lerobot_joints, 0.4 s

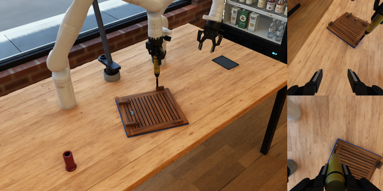R joints 55 30 -11 85 7 64 -158, 294 114 971, 2 2 -100, 100 0 2, 33. L joints -85 34 -74 113 2 54 85, 400 381 990, 18 -49 -86, -94 -33 0, 60. Camera 1337 -752 1770, -64 47 -61, 62 79 -4
{"right_j1.pos": 55.4, "right_j2.pos": 30.5, "right_j3.pos": -11.2, "right_j4.pos": 84.5, "right_j5.pos": 7.0, "right_j6.pos": 64.4, "right_j7.pos": -158.2, "right_grip.pos": 39, "left_j1.pos": -85.5, "left_j2.pos": 33.9, "left_j3.pos": -73.7, "left_j4.pos": 113.1, "left_j5.pos": 1.6, "left_j6.pos": 53.6, "left_j7.pos": 85.2, "left_grip.pos": 71}

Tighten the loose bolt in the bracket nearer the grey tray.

{"right_j1.pos": 55.3, "right_j2.pos": 30.5, "right_j3.pos": -11.2, "right_j4.pos": 84.2, "right_j5.pos": 6.8, "right_j6.pos": 64.8, "right_j7.pos": -158.0, "right_grip.pos": 27, "left_j1.pos": -85.5, "left_j2.pos": 33.9, "left_j3.pos": -73.7, "left_j4.pos": 113.1, "left_j5.pos": 1.6, "left_j6.pos": 53.6, "left_j7.pos": 85.2, "left_grip.pos": 71}
